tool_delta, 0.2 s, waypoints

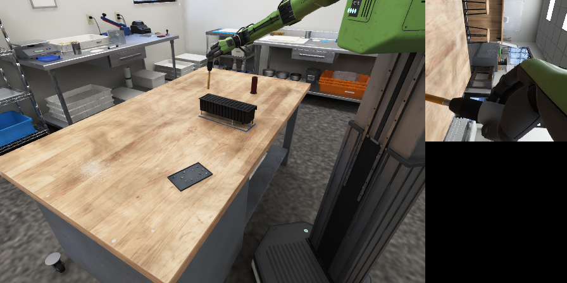R -12 291 1271, -82 52 24, -40 -21 -89, 28, tips 16 23 125, 25 66 126, 7 65 126, -10 43 56. Base. Camera 606, 0 54 84, 100 0 0

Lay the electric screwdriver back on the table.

R516522522502510522484t502522494i498487496m500492497r500500500 B500500500
